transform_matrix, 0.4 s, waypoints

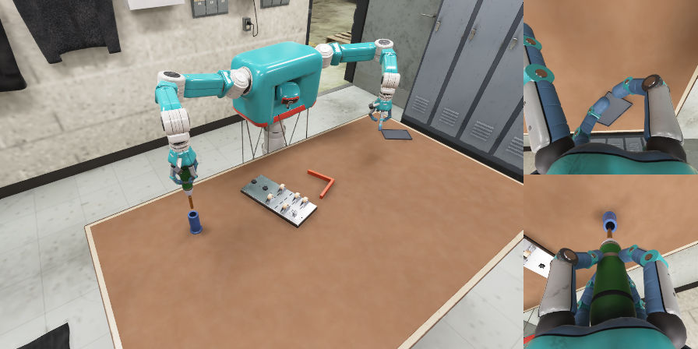R 344 -691 263, -4 -1 -100, -98 -20 4, 28, tips 0 -21 122, 22 0 122, 0 20 123, -19 0 122. L 421 328 139, -1 0 -100, -80 -60 0, 10, tips 0 12 111, 96 0 109, 0 -11 111, -96 0 109. Base. Camera 1071 -954 895, -60 48 -65, 63 78 0
right matrix: 0.203 -0.978 -0.041 0.344 -0.979 -0.203 -0.013 -0.691 0.004 0.043 -0.999 0.263; gripper: 0.028; thumb: 0.000 -0.021 0.122; index: 0.022 0.000 0.122; middle: 0.000 0.020 0.123; ring: -0.019 0.000 0.122
left matrix: 0.603 -0.798 -0.006 0.421 -0.798 -0.603 0.003 0.328 -0.006 0.003 -1.000 0.139; gripper: 0.010; thumb: 0.000 0.012 0.111; index: 0.096 0.000 0.109; middle: 0.000 -0.011 0.111; ring: -0.096 0.000 0.109
base: 0.000 0.000 0.000

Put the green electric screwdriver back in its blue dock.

right matrix: 0.203 -0.978 -0.043 0.343 -0.979 -0.202 -0.017 -0.692 0.008 0.045 -0.999 0.257; gripper: 0.013; thumb: 0.000 0.008 0.103; index: -0.021 0.003 0.084; middle: 0.000 -0.024 0.084; ring: 0.022 0.003 0.086
left matrix: 0.603 -0.797 -0.006 0.421 -0.797 -0.603 0.003 0.329 -0.006 0.003 -1.000 0.139; thumb: 0.000 0.011 0.111; index: 0.096 0.000 0.110; ring: -0.096 0.000 0.108
